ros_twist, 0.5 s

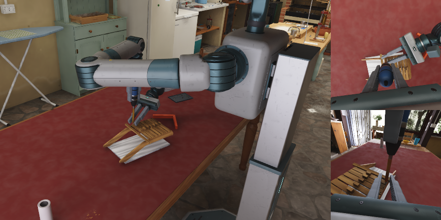R 546 84 863, -8 91 -41, 100 9 -1, 27. L 548 81 994, 1 0 -100, -28 -96 -1, 36. Camera -262 1065 1594, 48 -75 -46, -82 -56 6

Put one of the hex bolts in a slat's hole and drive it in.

right_twist: {linear: {x: 0.000, y: 0.000, z: 0.000}, angular: {x: 0.00, y: 0.00, z: 0.00}}
right_gripper: {position: 0.027}
left_twist: {linear: {x: -0.004, y: -0.005, z: -0.001}, angular: {x: 0.00, y: 0.00, z: 0.00}}
left_gripper: {position: 0.000}
